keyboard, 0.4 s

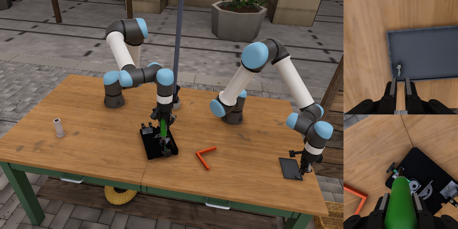R -12 818 1015, 0 100 0, -81 0 58, 33. L 706 987 880, 0 100 0, 22 0 97, 11. Camera 1048, 2 60 80, 100 -3 0

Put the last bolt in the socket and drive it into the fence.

R> f1 w1 x9 L> f1
